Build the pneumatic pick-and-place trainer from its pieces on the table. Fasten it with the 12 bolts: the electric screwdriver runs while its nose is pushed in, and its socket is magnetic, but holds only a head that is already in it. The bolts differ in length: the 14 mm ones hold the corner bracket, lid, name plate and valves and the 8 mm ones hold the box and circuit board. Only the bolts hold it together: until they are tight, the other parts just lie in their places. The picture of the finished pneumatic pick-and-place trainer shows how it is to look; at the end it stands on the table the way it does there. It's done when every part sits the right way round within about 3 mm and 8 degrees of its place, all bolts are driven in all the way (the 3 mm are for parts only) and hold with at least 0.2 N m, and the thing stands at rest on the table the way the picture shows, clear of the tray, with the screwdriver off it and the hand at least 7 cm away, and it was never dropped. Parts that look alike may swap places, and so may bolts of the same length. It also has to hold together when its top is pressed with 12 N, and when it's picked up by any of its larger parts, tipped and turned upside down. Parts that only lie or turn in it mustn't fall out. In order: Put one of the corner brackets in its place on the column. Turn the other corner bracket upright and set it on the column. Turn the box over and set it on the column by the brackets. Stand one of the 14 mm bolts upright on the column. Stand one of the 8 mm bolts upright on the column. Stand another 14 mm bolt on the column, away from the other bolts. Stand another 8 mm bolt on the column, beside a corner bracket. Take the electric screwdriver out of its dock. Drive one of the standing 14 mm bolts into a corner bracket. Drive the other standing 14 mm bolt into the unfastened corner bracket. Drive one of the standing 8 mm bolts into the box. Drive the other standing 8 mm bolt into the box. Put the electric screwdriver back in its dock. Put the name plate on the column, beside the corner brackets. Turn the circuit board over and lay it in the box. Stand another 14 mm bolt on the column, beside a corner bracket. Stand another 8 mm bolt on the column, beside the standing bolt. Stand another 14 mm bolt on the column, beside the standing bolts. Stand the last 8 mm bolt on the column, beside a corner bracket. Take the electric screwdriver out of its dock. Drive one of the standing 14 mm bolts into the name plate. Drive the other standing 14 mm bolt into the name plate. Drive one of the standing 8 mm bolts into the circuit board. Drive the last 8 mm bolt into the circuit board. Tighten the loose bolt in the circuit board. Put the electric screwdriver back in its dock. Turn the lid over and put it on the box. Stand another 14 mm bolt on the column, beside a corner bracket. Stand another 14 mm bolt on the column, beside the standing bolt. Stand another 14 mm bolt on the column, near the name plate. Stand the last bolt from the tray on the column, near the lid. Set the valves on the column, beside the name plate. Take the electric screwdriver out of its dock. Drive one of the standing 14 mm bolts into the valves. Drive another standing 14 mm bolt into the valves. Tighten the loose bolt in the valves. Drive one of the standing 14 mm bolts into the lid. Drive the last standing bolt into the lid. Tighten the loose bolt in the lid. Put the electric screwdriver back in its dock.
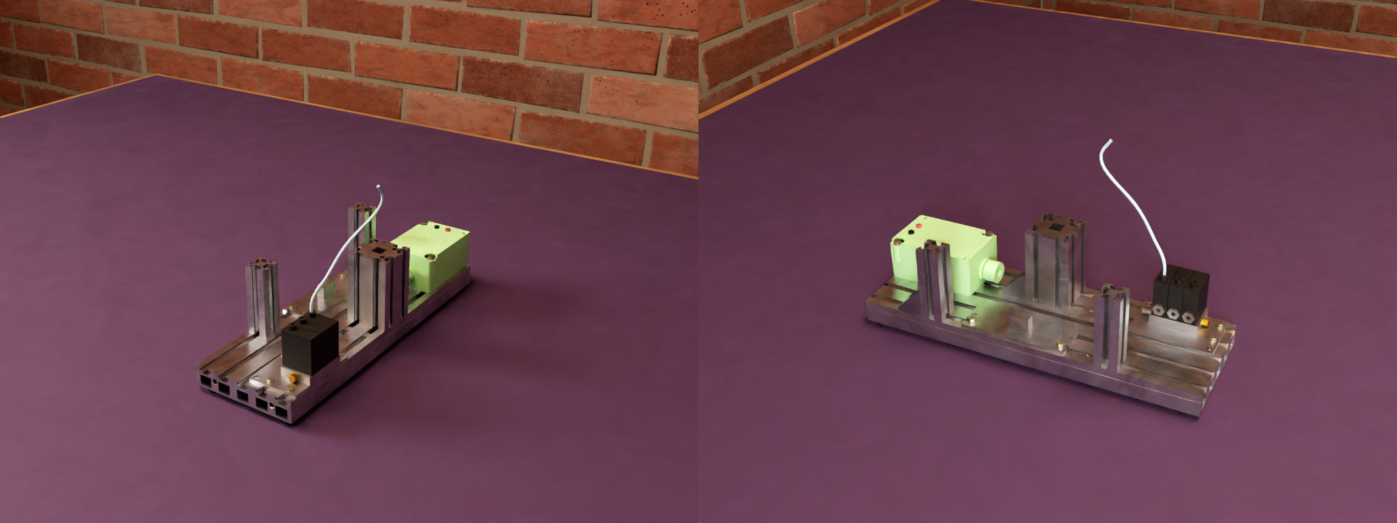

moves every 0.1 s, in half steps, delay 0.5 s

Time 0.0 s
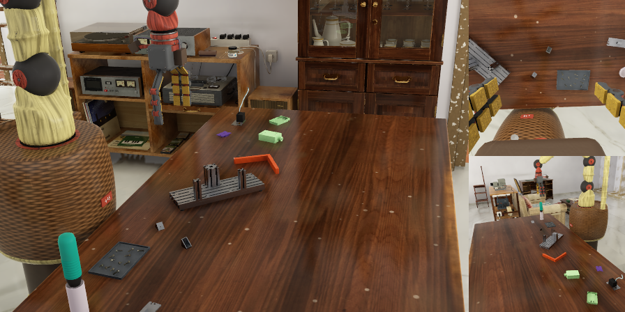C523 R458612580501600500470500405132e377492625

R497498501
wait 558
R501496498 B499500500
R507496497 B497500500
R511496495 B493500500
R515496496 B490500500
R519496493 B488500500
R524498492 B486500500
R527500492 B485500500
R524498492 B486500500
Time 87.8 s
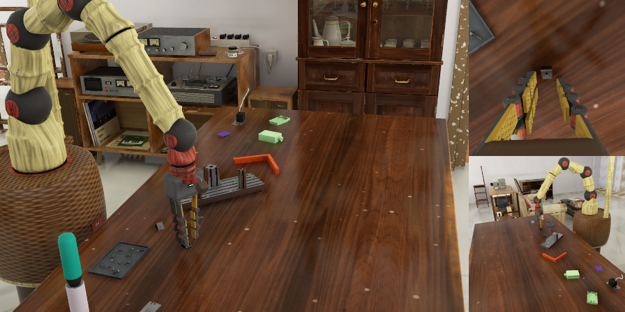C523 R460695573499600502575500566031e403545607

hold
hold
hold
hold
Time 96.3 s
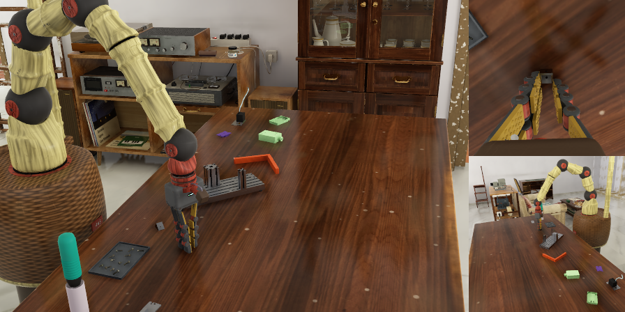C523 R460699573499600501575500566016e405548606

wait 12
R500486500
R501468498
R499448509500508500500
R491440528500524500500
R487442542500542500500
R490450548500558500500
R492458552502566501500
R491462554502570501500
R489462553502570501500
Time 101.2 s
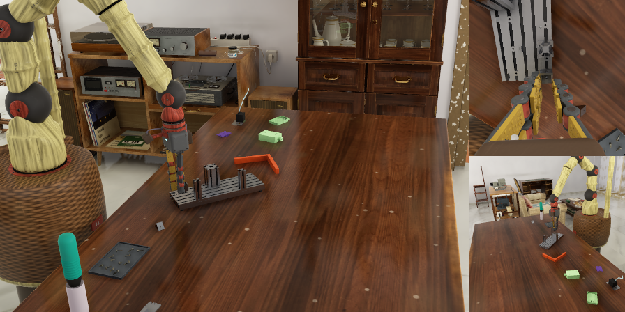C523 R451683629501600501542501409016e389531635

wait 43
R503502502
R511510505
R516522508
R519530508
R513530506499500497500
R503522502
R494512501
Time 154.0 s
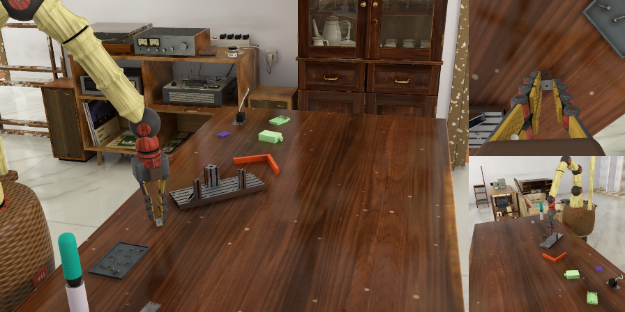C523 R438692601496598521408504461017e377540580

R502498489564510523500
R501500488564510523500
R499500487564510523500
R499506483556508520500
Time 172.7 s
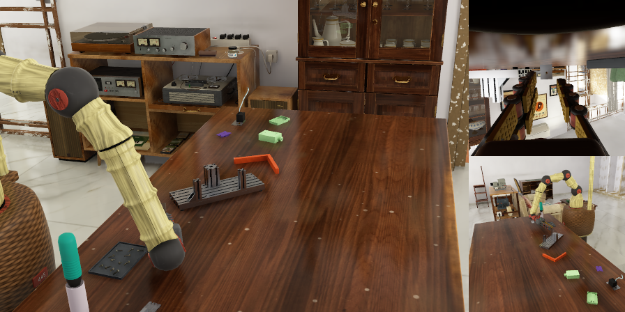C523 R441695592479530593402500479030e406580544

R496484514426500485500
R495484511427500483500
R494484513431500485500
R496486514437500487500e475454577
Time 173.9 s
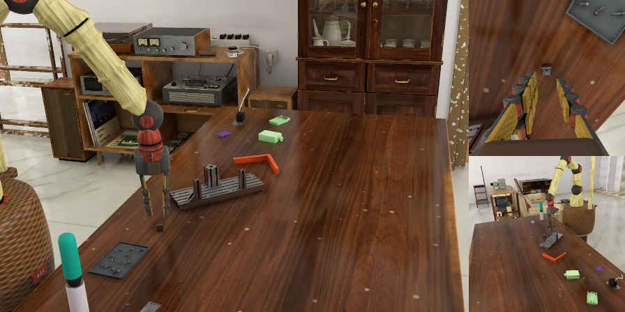C523 R439688602500600500402500479030e376535585

hold
hold
hold
hold
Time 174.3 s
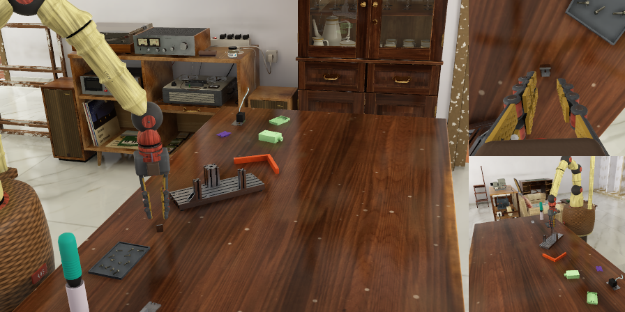C523 R439690601500600499402500479030e377536586

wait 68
R500506500500502500500
R503522502
R505534503500502500500
R502536501
R500522500
R496508499
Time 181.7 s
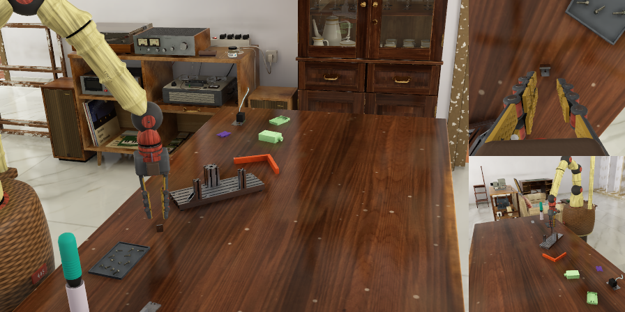C523 R439690601500600499402500479030e378537586

hold
hold
hold
hold
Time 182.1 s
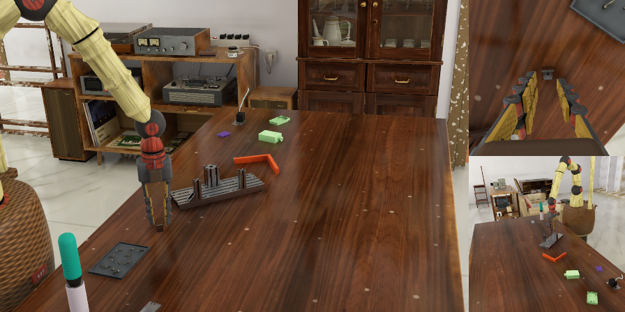C523 R440697602499600499402499480030e382541587

hold
R498496499
hold
hold
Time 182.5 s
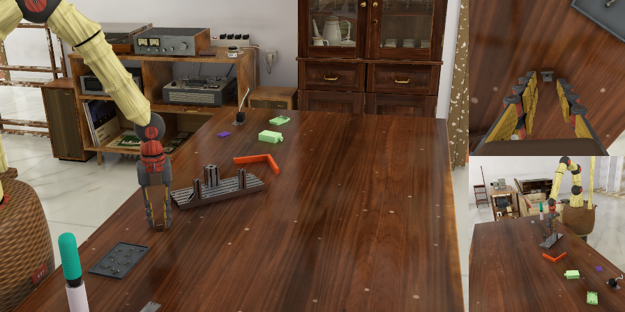C523 R440697602500600499402499480030e382541587

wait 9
R497500498
R496502495
R496502495
R498500496
R497500498
R498502499
R498502499
R498502499
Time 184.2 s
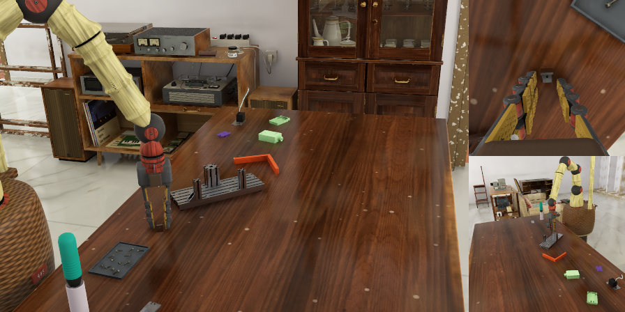C523 R439698602500600499402499480030e383541587

R497502498
R498496499
R497496498
hold
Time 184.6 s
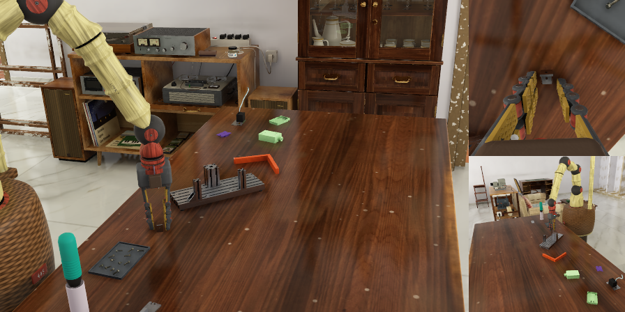C523 R440699601500600499402499480030e383542587

hold
hold
hold
hold
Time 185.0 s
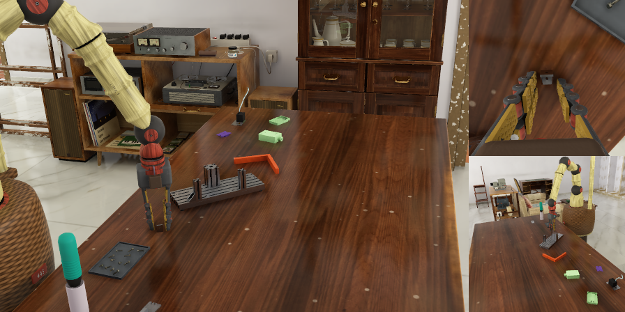C523 R440699601500600499402499480030e383542587

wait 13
R497496501
R496496502
hold
hold
hold
hold
hold
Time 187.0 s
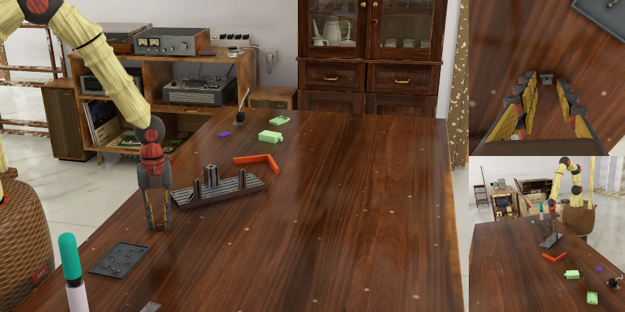C523 R439699602500600499402499480030e383542587

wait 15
R498496499500500500481
hold
hold
hold
hold
hold
hold
hold
hold
R497496501500500500490
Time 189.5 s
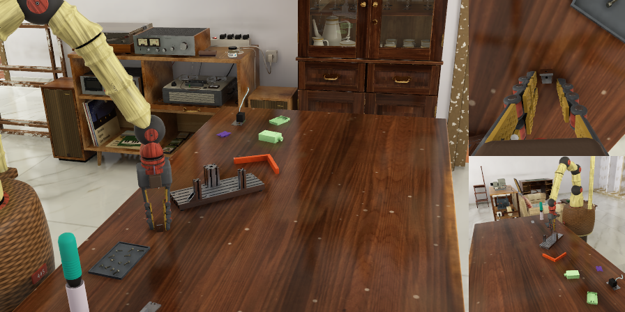C523 R439699602499600499402499480023e383542587

hold
R498496499
hold
hold
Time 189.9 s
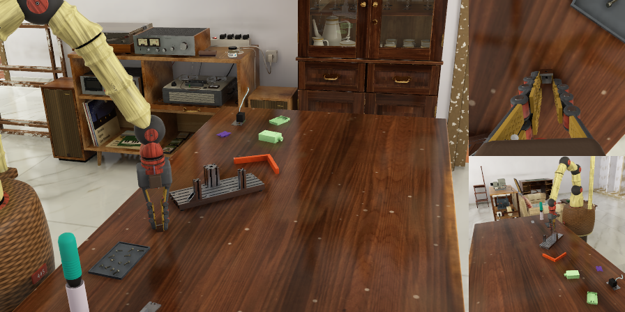C523 R439699602499600499402499480017e383542587

hold
hold
hold
hold
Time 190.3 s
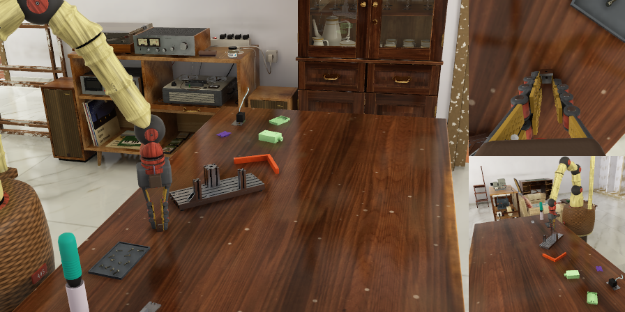C523 R439699602499600499402499480017e383542587

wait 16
R497490498
R495474497
R497454501501496498500
R504440512501482498500
R511438527500464500500
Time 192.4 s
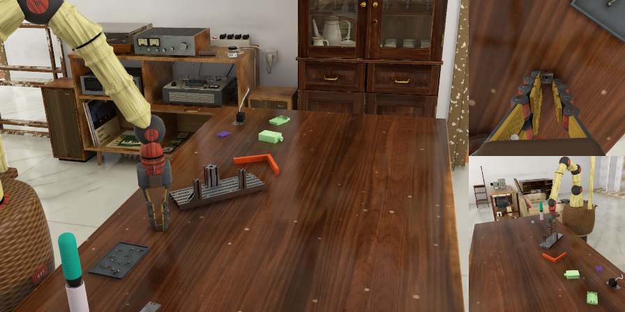C523 R439699602499600499402499480017e383542587

R516440537499448502500
R518448541499436502500
R520454542500432500500
R521460545500432500500
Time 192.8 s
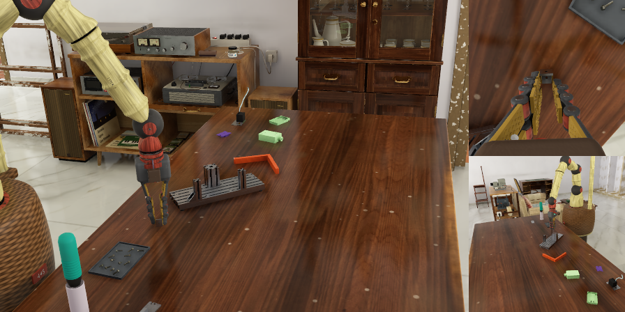C523 R440690603501600500404500472017e378537586

R522464546500432500500
R523468549502432501500
R522472550502432501500
R521474552500432500500
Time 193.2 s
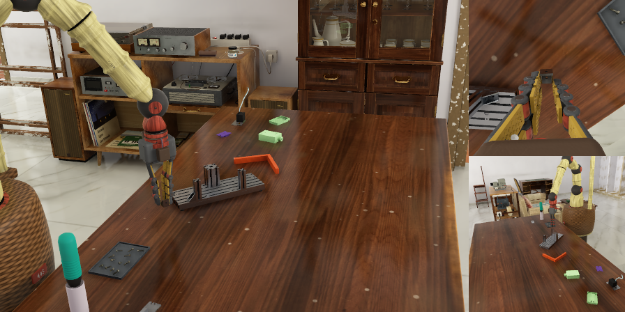C523 R443681611500600499422500437017e375534589

R521478552500432500500
R524480554501432498500
R525488553503432499500
R527494554503434499500
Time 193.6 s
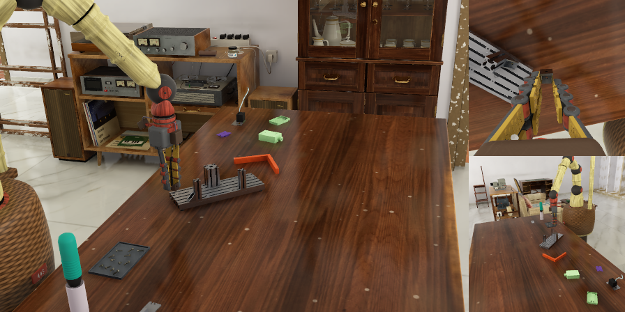C523 R449675624500600499466499406017e376534593

R527502554500440500500
R528512555500450500500
R528526552501470498500
R526540541
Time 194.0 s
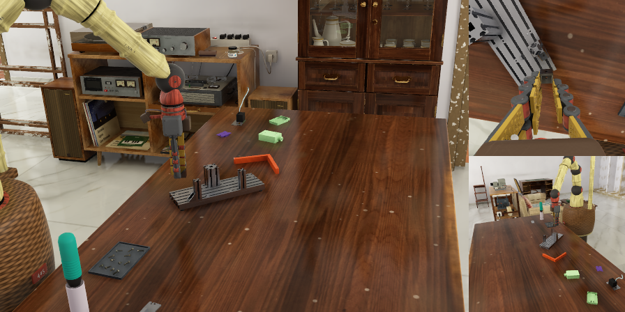C523 R453672634501600500508500400017e379536598

R518548524
R513550509
R509552504
R511548505
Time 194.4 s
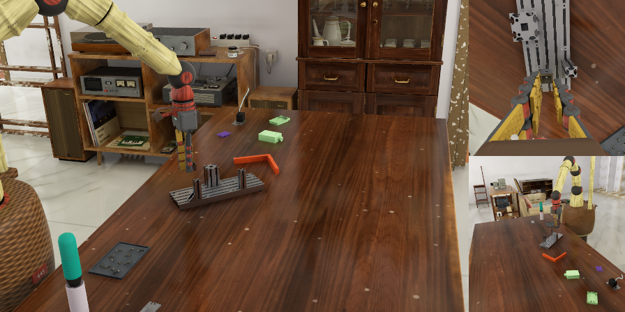C523 R459676646500600500543500410017e385542605

R508538506
R508522503
R501508498
R497500498
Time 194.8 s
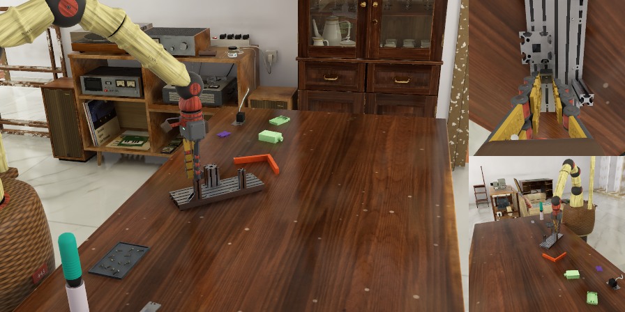C523 R462686649501600500543500410017e391549609

hold
hold
hold
hold
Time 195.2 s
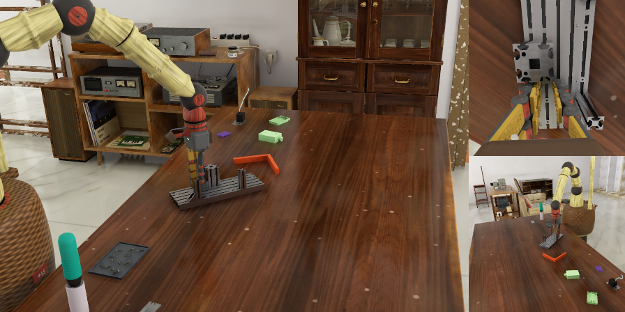C523 R464692650501600500542500409017e394554610

hold
hold
hold
hold
hold
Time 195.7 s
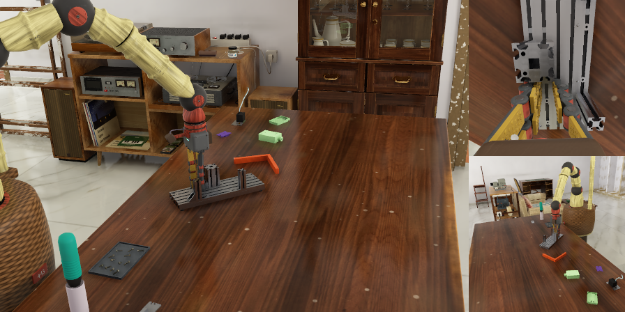C523 R464692650501600500542500409017e394554610

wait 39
R498496499
R502498501
hold
hold
R497496501
R497498501
hold
R498500499
R497500498
R498496499
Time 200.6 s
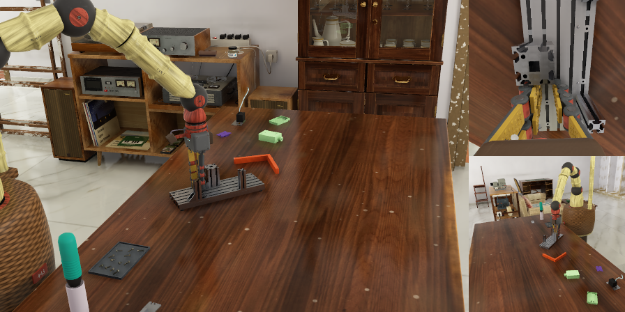C523 R465693650501600500542500409017e395554611

hold
hold
R497496498
hold
hold
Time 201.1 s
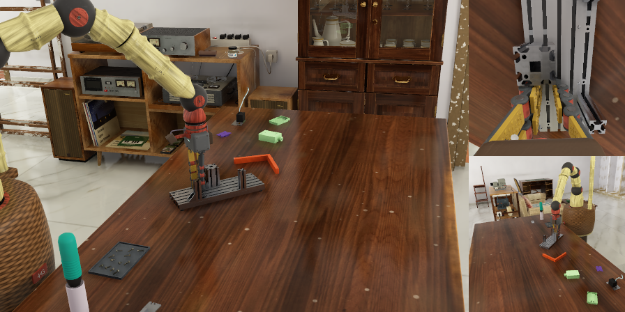C523 R465693651501600500542500409017e395554611

hold
hold
hold
hold
hold
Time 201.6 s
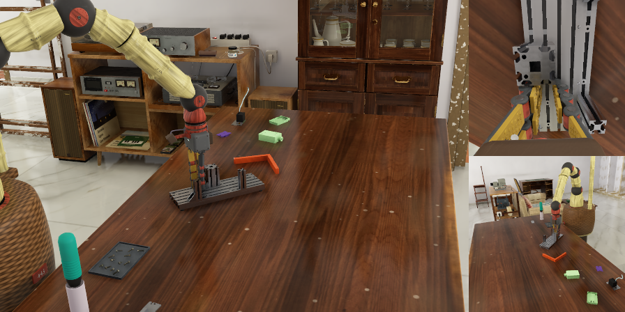C523 R464693650501600500542500409017e395554611

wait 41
R497496501
R499496502
hold
R500496500
hold
hold
hold
hold
hold
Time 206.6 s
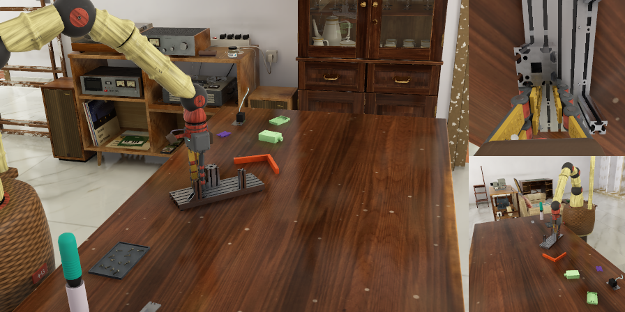C523 R465693651501600500542500409017e395555611

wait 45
R499494497
hold
R501494498
hold
hold
hold
hold
hold
hold
hold
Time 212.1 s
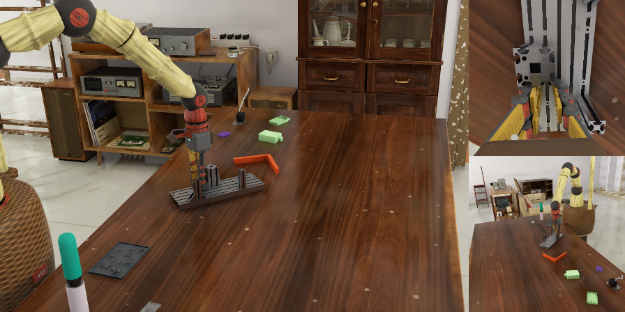C523 R465693651501600500542500409017e395555611

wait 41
R500496500498500499515
R500496500498500499509
hold
hold
hold
hold
hold
hold
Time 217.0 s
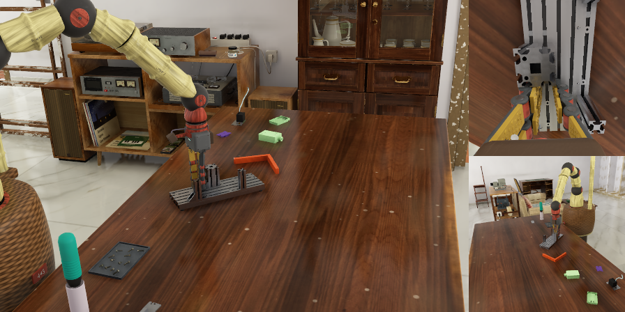C523 R465693651501600499542499409017e395555611

hold
hold
hold
hold
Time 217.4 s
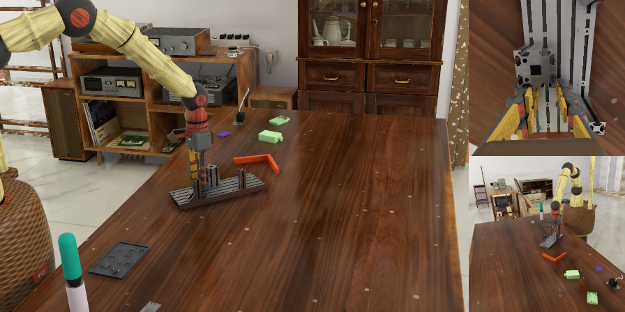C523 R465693651501600499542499409026e395555611

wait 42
R495486497
R489464495
R487440494501500498532
R488424497
R493420500500500500540
R499418502499500502540
R502426501501500503534
R501442498
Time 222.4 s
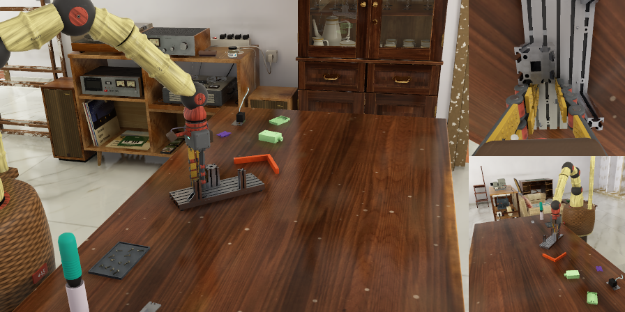C523 R464687650501600500542499409026e392550610

R498462499
R498478499
hold
hold
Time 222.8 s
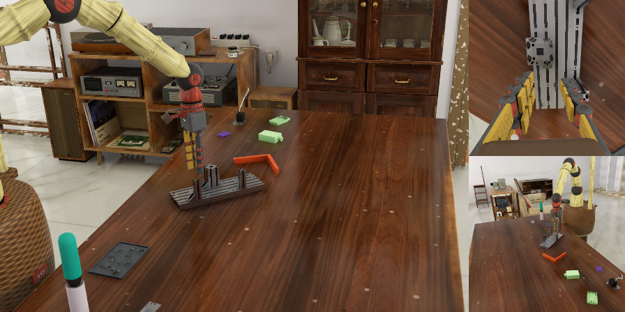C523 R463671651501600500542500409053e387543607

hold
hold
hold
hold
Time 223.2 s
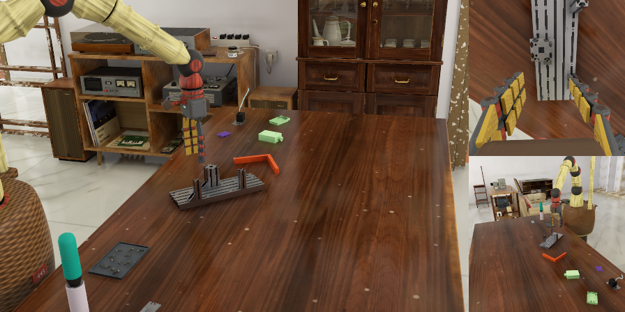C523 R464666650501600500542500409068e386541606

B500501500
B500504500
B500509500
B500515500
B500521500
B500526501
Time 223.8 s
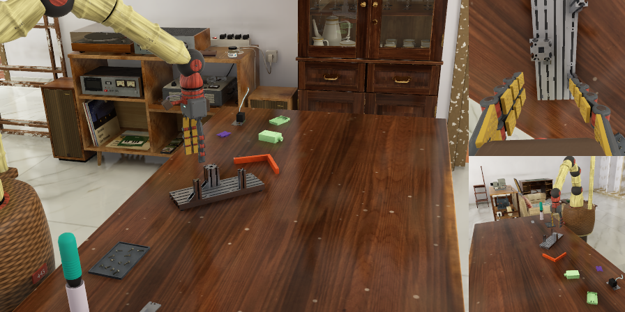C523 R464666651501600500542500409068e386541606

B500531501
B500536501
B500540500
B500544501
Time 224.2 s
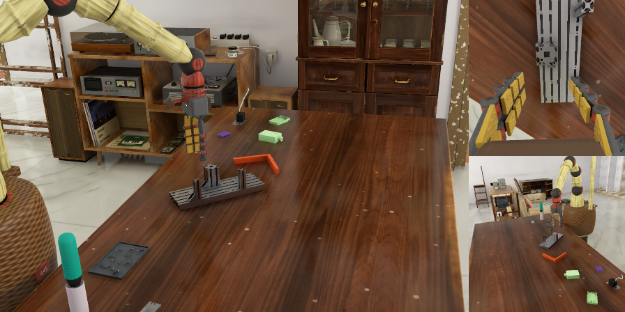C523 R465666656501600500542500409068e387541612

B500548501
B500552501
B500555501
B501558501
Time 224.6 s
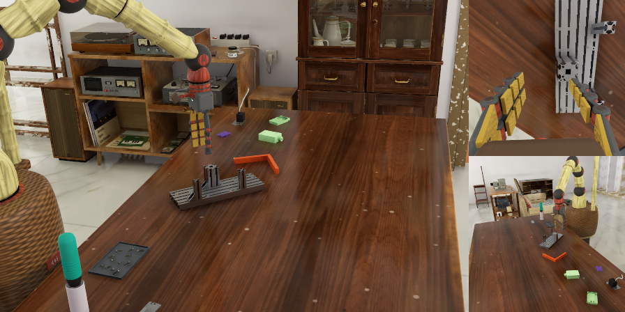C523 R470666672501600500543500410068e391541625

B501560501
B500561501
B500562501
B500563501
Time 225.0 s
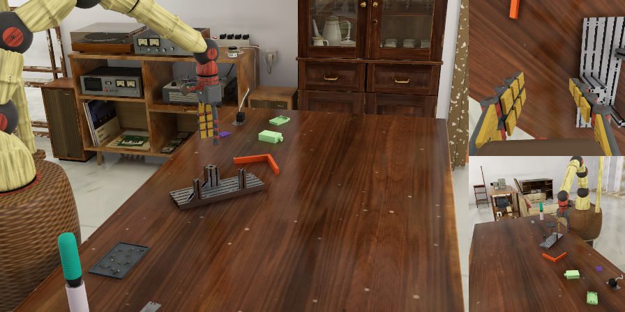C523 R475666690501600500543500410068e397541646

B500564501
B500564501
B500563501
B500561501
